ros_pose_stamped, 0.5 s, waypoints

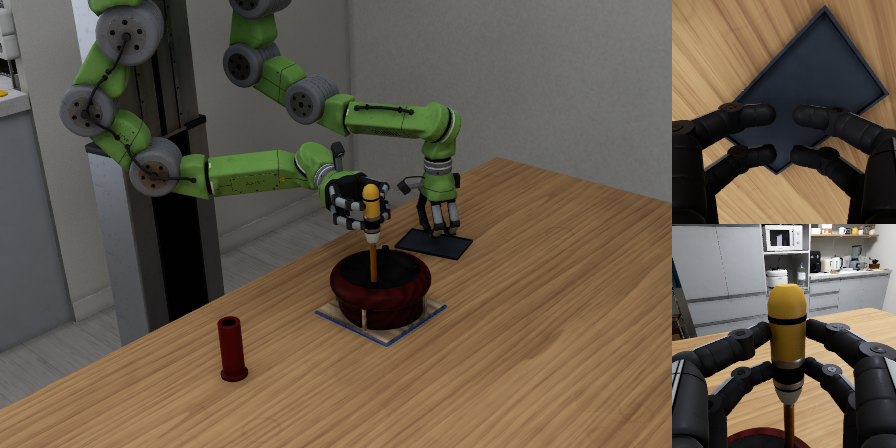R 548 -136 240, 85 -52 0, -52 -85 -2, 22, tips 19 -15 142, 18 22 147, -18 22 147, -18 -15 142. L 505 213 33, 0 0 -100, -75 66 0, 11, tips 18 13 131, 18 -14 130, -18 -13 131, -18 13 131. Base. Camera 1258 -1321 883, -50 75 -43, 84 54 -4
right_pose: {position: {x: 0.5479, y: -0.1361, z: 0.2400}, orientation: {x: 0.680, y: -0.198, z: 0.682, w: 0.186}}
right_gripper: {position: 0.0217}
right_thumb: {thumb_x: 0.0190, thumb_y: -0.0154, thumb_z: 0.1417}
right_index: {index_x: 0.0184, index_y: 0.0223, index_z: 0.1472}
right_middle: {middle_x: -0.0184, middle_y: 0.0224, middle_z: 0.1473}
right_ring: {ring_x: -0.0184, ring_y: -0.0154, ring_z: 0.1419}
left_pose: {position: {x: 0.5048, y: 0.2127, z: 0.0334}, orientation: {x: 0.410, y: -0.912, z: 0.000, w: 0.000}}
left_gripper: {position: 0.0110}
left_thumb: {thumb_x: 0.0181, thumb_y: 0.0133, thumb_z: 0.1308}
left_index: {index_x: 0.0184, index_y: -0.0137, index_z: 0.1303}
left_middle: {middle_x: -0.0184, middle_y: -0.0132, middle_z: 0.1309}
left_ring: {ring_x: -0.0184, ring_y: 0.0132, ring_z: 0.1308}
base: {forward: 0.0000, left: 0.0000, turn_left: 0.000}

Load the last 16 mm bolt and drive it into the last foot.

right_pose: {position: {x: 0.5477, y: -0.1380, z: 0.2349}, orientation: {x: 0.682, y: -0.201, z: 0.678, w: 0.189}}
right_gripper: {position: 0.0066}
right_thumb: {thumb_x: 0.0183, thumb_y: 0.0066, thumb_z: 0.1322}
right_index: {index_x: 0.0184, index_y: -0.0193, index_z: 0.1221}
right_middle: {middle_x: -0.0184, middle_y: -0.0191, middle_z: 0.1224}
right_ring: {ring_x: -0.0184, ring_y: 0.0188, ring_z: 0.1240}
left_pose: {position: {x: 0.5051, y: 0.2123, z: 0.0333}, orientation: {x: 0.410, y: -0.912, z: 0.000, w: 0.001}}
left_gripper: {position: 0.0112}
left_thumb: {thumb_x: 0.0181, thumb_y: 0.0125, thumb_z: 0.1307}
left_index: {index_x: 0.0184, index_y: -0.0138, index_z: 0.1302}
left_middle: {middle_x: -0.0184, middle_y: -0.0125, middle_z: 0.1308}
left_ring: {ring_x: -0.0184, ring_y: 0.0125, ring_z: 0.1306}
base: {forward: -0.0001, left: 0.0001, turn_left: 0.000}
